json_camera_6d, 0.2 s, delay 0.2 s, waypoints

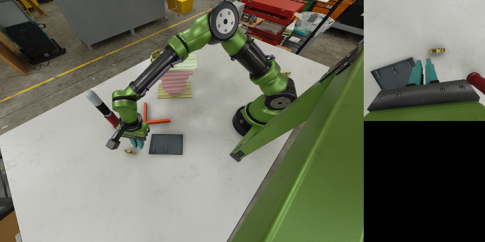R -175 96 494, -8 68 73, -98 -17 4, 12. Camera 1291, 0 -51 -86
{"arm": {"position": [-0.175, 0.096, 0.494], "rotation": [-0.153, 0.716, -0.681, -0.985, -0.168, 0.044], "gripper": 0.012}}

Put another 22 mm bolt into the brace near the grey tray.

{"arm": {"position": [-0.124, 0.099, 0.492], "rotation": [-0.077, 0.961, -0.266, -0.996, -0.083, -0.011], "gripper": 0.012}}
